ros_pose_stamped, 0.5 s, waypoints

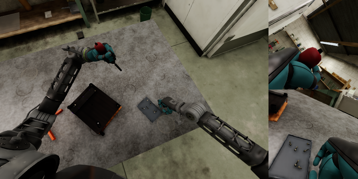R 411 -81 32, -22 11 -97, 59 81 -4, 5, tips 17 33 106, 18 62 108, 7 43 74, -10 40 66. L 412 206 369, -52 -84 17, -83 46 -31, 0, tips 35 -62 103, 20 -36 70, 5 -35 69, -9 -31 64. Base. Camera 211 22 737, 33 14 -93, 40 -92 0
right_pose: {position: {x: 0.4105, y: -0.0806, z: 0.0323}, orientation: {x: -0.311, y: -0.942, z: -0.019, w: 0.123}}
right_gripper: {position: 0.0047}
right_thumb: {thumb_x: 0.0171, thumb_y: 0.0328, thumb_z: 0.1060}
right_index: {index_x: 0.0180, index_y: 0.0618, index_z: 0.1076}
right_middle: {middle_x: 0.0066, middle_y: 0.0433, middle_z: 0.0743}
right_ring: {ring_x: -0.0102, ring_y: 0.0404, ring_z: 0.0660}
left_pose: {position: {x: 0.4117, y: 0.2061, z: 0.3694}, orientation: {x: 0.219, y: -0.606, z: 0.473, w: 0.601}}
left_gripper: {position: 0.0000}
left_thumb: {thumb_x: 0.0352, thumb_y: -0.0625, thumb_z: 0.1030}
left_index: {index_x: 0.0196, index_y: -0.0361, index_z: 0.0701}
left_middle: {middle_x: 0.0048, middle_y: -0.0349, middle_z: 0.0694}
left_ring: {ring_x: -0.0090, ring_y: -0.0315, ring_z: 0.0637}
base: {forward: 0.0000, left: 0.0000, turn_left: 0.000}

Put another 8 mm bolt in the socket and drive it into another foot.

right_pose: {position: {x: 0.4120, y: -0.0790, z: 0.0262}, orientation: {x: -0.314, y: -0.941, z: -0.020, w: 0.121}}
right_gripper: {position: 0.0046}
right_index: {index_x: 0.0180, index_y: 0.0617, index_z: 0.1079}
right_middle: {middle_x: 0.0066, middle_y: 0.0433, middle_z: 0.0745}
right_ring: {ring_x: -0.0102, ring_y: 0.0404, ring_z: 0.0661}
left_pose: {position: {x: 0.4120, y: 0.2062, z: 0.3696}, orientation: {x: 0.219, y: -0.609, z: 0.472, w: 0.599}}
left_thumb: {thumb_x: 0.0347, thumb_y: -0.0638, thumb_z: 0.1027}
left_index: {index_x: 0.0209, index_y: -0.0461, index_z: 0.0552}
left_middle: {middle_x: 0.0060, middle_y: -0.0429, middle_z: 0.0584}
left_ring: {ring_x: -0.0096, ring_y: -0.0414, ring_z: 0.0547}
